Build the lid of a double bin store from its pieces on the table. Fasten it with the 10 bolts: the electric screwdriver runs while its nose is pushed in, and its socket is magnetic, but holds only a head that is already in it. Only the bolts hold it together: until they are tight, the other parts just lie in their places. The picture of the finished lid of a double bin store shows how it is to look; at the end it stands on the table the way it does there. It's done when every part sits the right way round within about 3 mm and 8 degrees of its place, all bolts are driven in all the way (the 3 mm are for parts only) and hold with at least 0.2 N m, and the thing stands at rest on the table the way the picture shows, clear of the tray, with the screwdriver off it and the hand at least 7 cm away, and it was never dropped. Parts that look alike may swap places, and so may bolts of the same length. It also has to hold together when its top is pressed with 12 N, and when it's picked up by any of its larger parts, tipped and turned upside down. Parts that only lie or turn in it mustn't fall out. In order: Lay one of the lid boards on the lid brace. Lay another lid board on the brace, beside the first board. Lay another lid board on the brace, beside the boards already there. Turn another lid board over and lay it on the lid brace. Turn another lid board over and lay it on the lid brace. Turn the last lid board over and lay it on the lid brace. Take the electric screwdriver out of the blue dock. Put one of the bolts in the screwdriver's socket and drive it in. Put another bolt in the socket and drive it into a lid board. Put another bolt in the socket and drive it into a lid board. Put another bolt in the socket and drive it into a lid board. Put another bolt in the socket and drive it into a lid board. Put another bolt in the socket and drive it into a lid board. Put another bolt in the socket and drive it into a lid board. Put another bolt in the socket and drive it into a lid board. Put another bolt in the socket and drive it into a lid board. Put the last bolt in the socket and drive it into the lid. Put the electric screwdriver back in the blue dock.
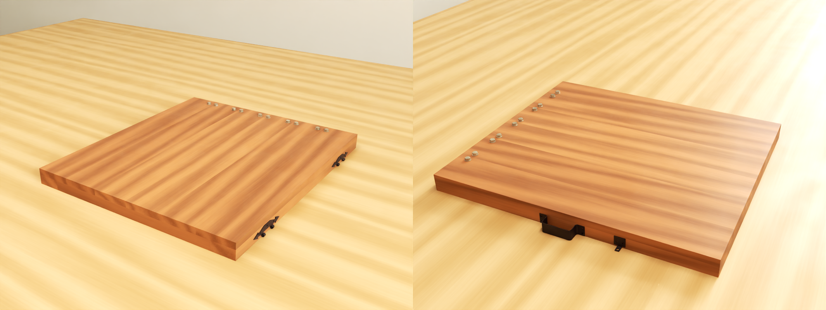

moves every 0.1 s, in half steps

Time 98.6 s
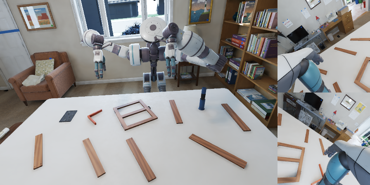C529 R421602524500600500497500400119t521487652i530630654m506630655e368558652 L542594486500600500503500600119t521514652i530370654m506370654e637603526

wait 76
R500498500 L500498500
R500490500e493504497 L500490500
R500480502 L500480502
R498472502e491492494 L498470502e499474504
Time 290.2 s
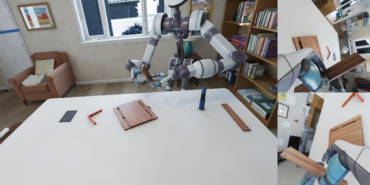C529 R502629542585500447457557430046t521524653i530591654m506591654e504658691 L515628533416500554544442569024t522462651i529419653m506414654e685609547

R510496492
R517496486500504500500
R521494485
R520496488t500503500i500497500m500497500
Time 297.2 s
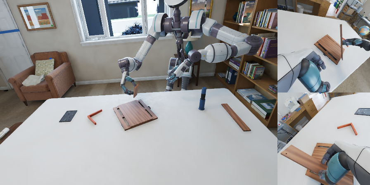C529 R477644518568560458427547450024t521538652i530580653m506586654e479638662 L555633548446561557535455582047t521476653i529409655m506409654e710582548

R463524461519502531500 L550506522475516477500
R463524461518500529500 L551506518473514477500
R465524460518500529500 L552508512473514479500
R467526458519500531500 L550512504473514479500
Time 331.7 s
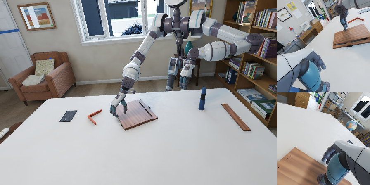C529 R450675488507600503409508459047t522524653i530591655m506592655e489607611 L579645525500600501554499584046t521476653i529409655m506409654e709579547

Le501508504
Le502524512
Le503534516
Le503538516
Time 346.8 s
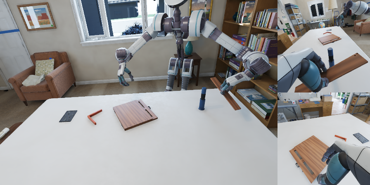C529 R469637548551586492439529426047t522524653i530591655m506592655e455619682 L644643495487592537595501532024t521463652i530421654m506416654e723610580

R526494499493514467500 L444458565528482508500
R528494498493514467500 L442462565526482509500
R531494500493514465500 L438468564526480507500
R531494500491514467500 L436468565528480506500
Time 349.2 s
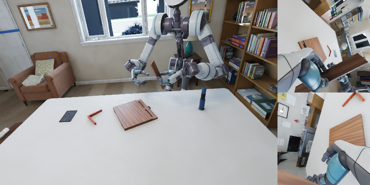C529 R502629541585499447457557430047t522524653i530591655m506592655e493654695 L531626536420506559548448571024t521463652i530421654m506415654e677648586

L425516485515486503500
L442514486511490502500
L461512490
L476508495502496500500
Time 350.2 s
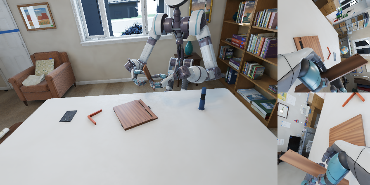C529 R502629541585499447457557430047t522524653i530591655m506592655e493654695 L516629532415499553544442569024t521463652i530421654m506415654e663653586

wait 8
R502500500
R511498496502500502500
R519498492503502503500
R522498489
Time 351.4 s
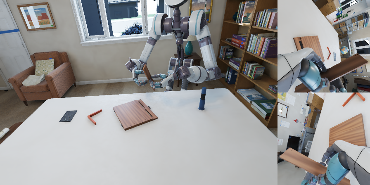C529 R505629540584501446455557431047t522524653i530591655m506592655e494654694 L516629532415499553544442569024t521463652i530421654m506415654e663653586

R522500489500502502500t499503500i500497500m500498500
R518498490500500502500t500502500i500498500m500499500
R513500493t500510499i500493499m500497499
R505500497t501519496i499487497m500493498
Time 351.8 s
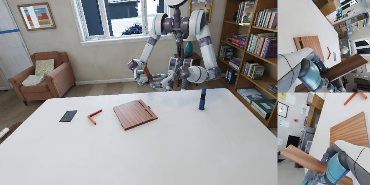C529 R508629538584502446455557431037t522530653i530587655m506589654e495654692 L516629532415499553544442569024t521463652i530421654m506415654e663653586

Rt502522495i499485497m500492498
R502500500t501512497i500491498m500495499
Rt501509498i500494499m500495499 L498500502
Ri500493498
Rt501511497m500494499
Ri500492498
Rt501513497
Rt501513496i500491498m500494498
Rt501514495i500491497
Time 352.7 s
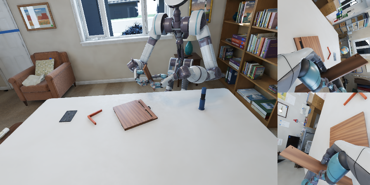C529 R508629538584502446455557431025t522538652i530580654m506586654e495654692 L517629532415499553544442569024t521463652i530421654m506415654e663653586

Rt501515495i500490497m500493498
Rt501516495
Rt502517495i500489497
Rt502518494
Rt502519494i500488496m500492498
Rt502520494
Rt502521493i500487496m500492497
Rt502522493m500491497
Rt502522492i500486495
Rt502523492i500485495
Rt502524491
Rt502525491i499484495m500490497
Lt504476491i499515494m500509496
Lt502488497i500506498m500504498
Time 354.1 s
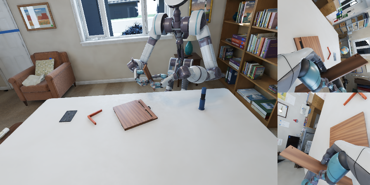C529 R508629538584502446455557432024t522538652i529580654m506585654e495654692 L517629532415499553544442569024t520463652i530422654m505416654e663653586

Lt501504500i500494500m500497499
Ri500484494 Lt501512501i500488501m500493500
Lt501514501i500486501m500493501
Lt501514501i500490501
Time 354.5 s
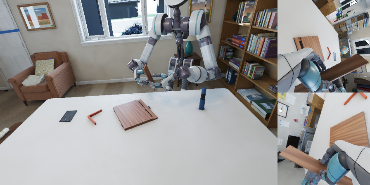C529 R508629538584502446455557431024t522538652i530580654m506585654e495654692 L516629532415499553544442569045t521474653i530409654m505409654e663653586

Rt503525491 Lt500509501i500497501
Lt500501500i500501500
Lt500497500
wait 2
L503500497
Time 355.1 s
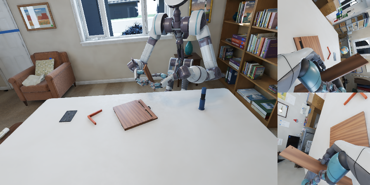C529 R508629538584502446455557431024t522538652i530579654m506585654e495654692 L516629532415499553544442569047t522476653i530409654m506408655e663653586

L511500494
L522500487
L527500484
L525500484
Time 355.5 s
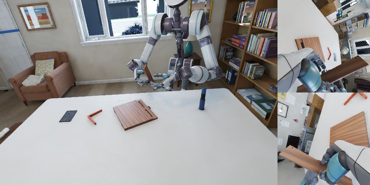C529 R508629538584502446455557431024t522538652i530579654m506585654e495654692 L520629530415499553544442569046t522476653i530409654m506408655e666652586

L518500488
L509500494
hold
hold
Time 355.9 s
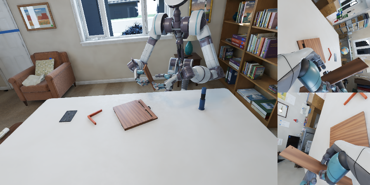C529 R508629538584502446455557431024t522538652i530579654m506585654e495654692 L523629528415499553544442569046t522476653i530409654m506408655e668651586

hold
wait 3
R496500501 L504500499
R492502500 L508502498
R487506497502500502500 L516504499497500497500
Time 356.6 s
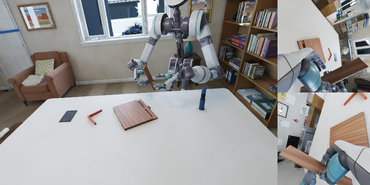C529 R507629538584502446455557431024t522538652i530579654m506585654e495654692 L524629528415499553544442569046t522476653i530409654m506408655e669651586

R482510494505500505500 L524506499494502493500
R479512490506502511500 L532506497492506490500
R478516484510502518500 L538508496488508484500
R483516477515500523500 L538506496485510479500
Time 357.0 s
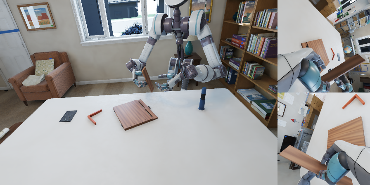C529 R503632535583512446450557435024t522538652i530579654m506585654e491652689 L530631528417509555541443571046t522476653i530409654m506408655e675647583

R488518474518500527500 L534504497482514475500
R491518475518502527500 L534504497480514474500
R493520475518502529500 L534504497478514472500
R497520474519502531500 L533504499478514472500
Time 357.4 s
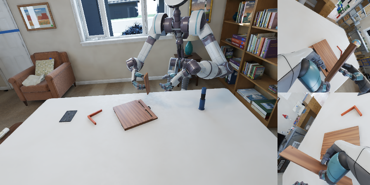C529 R501638530578535449438554442024t522538652i530579654m506585654e484647681 L538633528427533560537446576046t522476653i530409654m506408655e682639574

R499520474519502531500 L532504497478514474500
R499522476518502529500 L532506497476514474500
R499522476518500529500 L532504497474514475500
R499522478518500529500 L533504499476514474500
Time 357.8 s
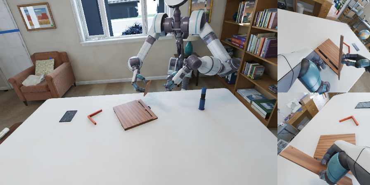C529 R500644525568558455427546450024t522538652i530579654m506585654e481643671 L546636527441556558535453581046t522476653i530409654m506408655e686630566

R499524478518502529500 L533504501474514475500
R500526480519502531500 L533504501475514477500
R502526479519502531500e492474451 L533506499475514477500
R504528479518500529500 L531504500473514479500
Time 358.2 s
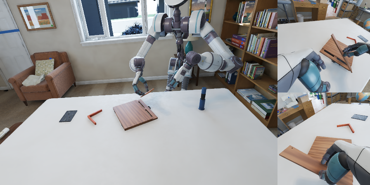C529 R499650521552577463417535456024t522538652i530579654m506585654e479638661 L554638527459576551536463585046t522476653i530409654m506408655e690623561

R504528481520500528500 L529504502471514480500
R505532485520502528500 L529508504473514479500
R505530483518502529500 L531506502473514479500
R505532485519500531500 L531506504472514481500
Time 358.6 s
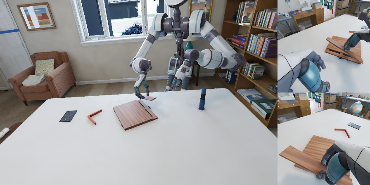C529 R499658517534591475411523461024t522538652i530579654m506585654e481634651 L561640527477590536540475588046t522476653i530409654m506408655e693617558

R503532487519500531500 L531506504470514482500
R504532489518502529500 L533508503470514484500
R504534489518502529500e514482452 L533508503470514484500
R506536489518502527500 L534510505472512485500
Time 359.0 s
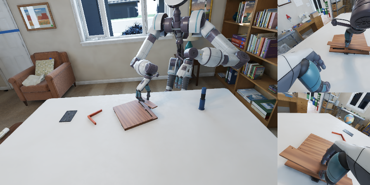C529 R499665515513598488407508464024t522538652i530579654m506585654e484631641 L569642526491598516547490587046t522476653i530409654m506408655e698613558

R504540491515502523500 L538512504477510487500
R505538495512500516500 L537512500481508490500
R503534497509500512500 L533508499487506495500
R503524497506500507500 L525506501493504497500
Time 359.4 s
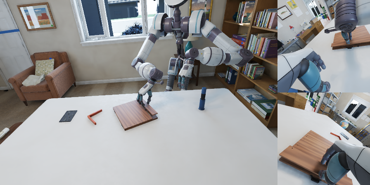C529 R499674514499600497406498465024t522538652i530579654m506585654e488630635 L577644526499600502552499585046t522476653i530409654m506408655e705609560

R502518500 L518504500
R500510500 L510504500
R500506500
hold
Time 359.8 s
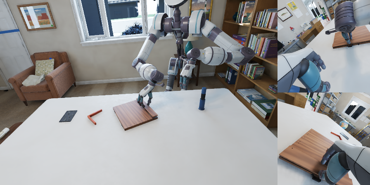C529 R499676514498600498406498465024t522538652i530579654m506585654e489630634 L580645526500600501553499585046t522476653i530409654m506408655e708607561

hold
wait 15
R500500498500500502500
R502502498501502504500
R503502497
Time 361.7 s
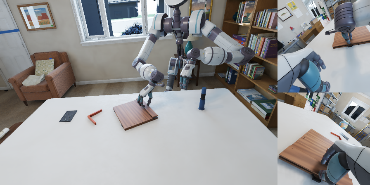C529 R499676514497600499406497465024t522538652i530579654m506585654e490630634 L580645526500600501553499585046t522476653i530409654m506408655e708607561

R503502497500500502500
R502504498
R500508500
R500510500
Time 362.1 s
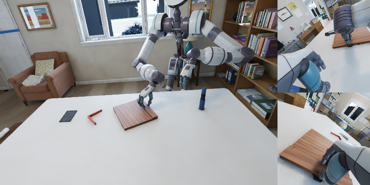C529 R500678513496600499406496465024t522538652i530579654m506585654e491631633 L580645526500600501553499585046t522476653i530409654m506408655e708607561

R500510500e496498501
R500508500t502522492i500487495m500492497
Rt501510497i500495498m500496498
Rt500496501i500504501m500501500
